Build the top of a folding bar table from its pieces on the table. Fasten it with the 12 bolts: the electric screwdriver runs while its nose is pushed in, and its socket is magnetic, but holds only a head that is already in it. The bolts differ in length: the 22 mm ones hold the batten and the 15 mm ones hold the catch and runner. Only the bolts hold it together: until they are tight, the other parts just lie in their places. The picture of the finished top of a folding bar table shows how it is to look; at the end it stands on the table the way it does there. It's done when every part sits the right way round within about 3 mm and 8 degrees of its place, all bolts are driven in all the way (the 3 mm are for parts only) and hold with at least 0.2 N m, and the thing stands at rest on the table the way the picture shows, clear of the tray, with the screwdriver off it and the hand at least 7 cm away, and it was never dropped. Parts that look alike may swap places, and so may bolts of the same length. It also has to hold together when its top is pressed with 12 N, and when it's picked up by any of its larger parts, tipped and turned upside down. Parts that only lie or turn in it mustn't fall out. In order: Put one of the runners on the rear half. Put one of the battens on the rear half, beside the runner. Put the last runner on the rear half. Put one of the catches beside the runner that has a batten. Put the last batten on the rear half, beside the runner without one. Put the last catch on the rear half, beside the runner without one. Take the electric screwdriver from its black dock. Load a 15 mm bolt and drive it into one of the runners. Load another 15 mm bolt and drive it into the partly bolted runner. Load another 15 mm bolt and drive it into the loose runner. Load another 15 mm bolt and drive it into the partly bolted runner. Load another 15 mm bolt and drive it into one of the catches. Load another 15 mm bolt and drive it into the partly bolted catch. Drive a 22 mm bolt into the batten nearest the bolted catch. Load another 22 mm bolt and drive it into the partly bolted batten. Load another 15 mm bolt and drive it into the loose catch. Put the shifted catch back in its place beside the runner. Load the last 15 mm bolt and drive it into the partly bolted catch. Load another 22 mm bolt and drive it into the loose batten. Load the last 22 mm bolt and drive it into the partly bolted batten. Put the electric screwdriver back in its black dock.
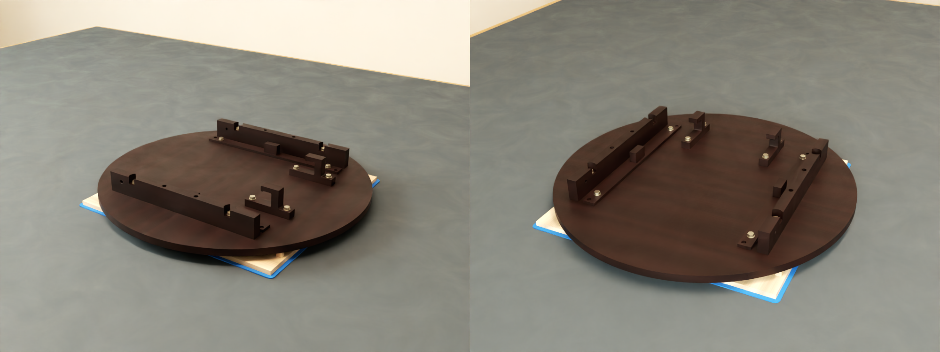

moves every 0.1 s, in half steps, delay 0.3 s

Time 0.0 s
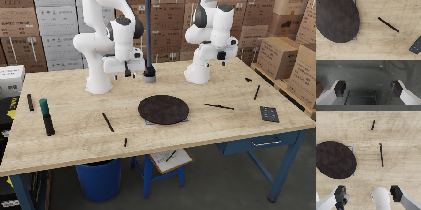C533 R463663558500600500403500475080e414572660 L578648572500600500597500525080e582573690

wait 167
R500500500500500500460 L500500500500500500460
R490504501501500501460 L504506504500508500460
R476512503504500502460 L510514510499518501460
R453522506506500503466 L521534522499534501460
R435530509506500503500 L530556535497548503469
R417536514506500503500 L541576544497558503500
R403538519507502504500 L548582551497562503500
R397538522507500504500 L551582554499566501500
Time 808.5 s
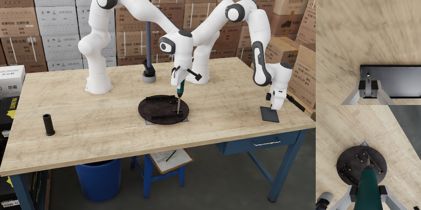C533 R536680574501600500454500411036e445583636 L687733608500600500480500402010e625599657

hold
hold
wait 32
R500500500 L500504500
R499502501 L501510501
R499504501 L500512503
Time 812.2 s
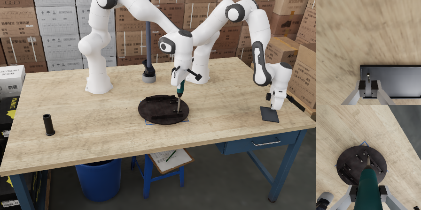C533 R536680574501600500454500411036e445583636 L687733608500600500480500402010e625599657

R500504500 L499510501
R500504500
R499502499 L499504501
R499500499 L499500499
L497500494
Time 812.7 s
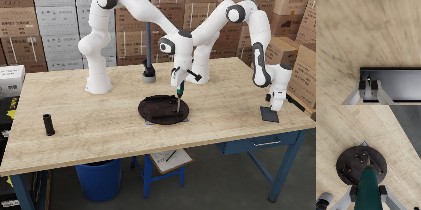C533 R536682575501600500454500411036e445583636 L687735608500600500480500402010e625600657

R500500500 L499498493
L500500494
R501502501 L500502494
R501502501 L499502493
L499500493
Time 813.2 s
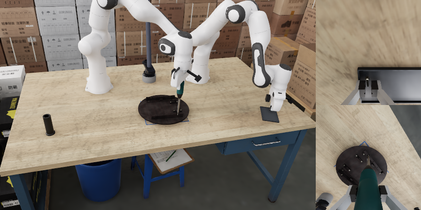C533 R536682574501600500454500411036e445583636 L687735607500600500480500402010e625600656

L499500493
R500498500 L499500493
L499500493
L500500494
L500500497
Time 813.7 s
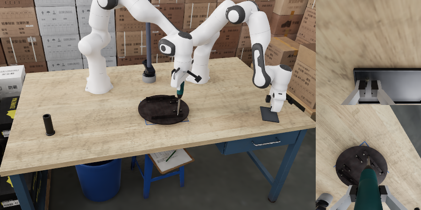C533 R536683575501600500454500411036e445583636 L686735605500600500480500402010e625601656

L500496500
L498492504500504500500
L496490507500532500500
L493492510500562500500
L494492505500552500500
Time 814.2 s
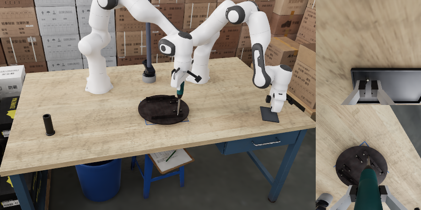C533 R536683575501600500454500411036e445583636 L686735604500600500480500402010e625601655

L497498503
hold
hold
hold
hold
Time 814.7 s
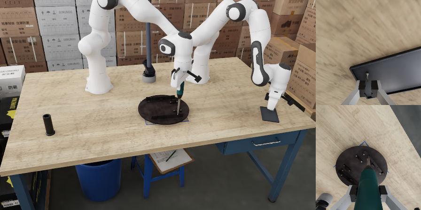C533 R536683575501600500454500411036e445583636 L685733606500600500450500414010e626599659

hold
hold
hold
hold
hold
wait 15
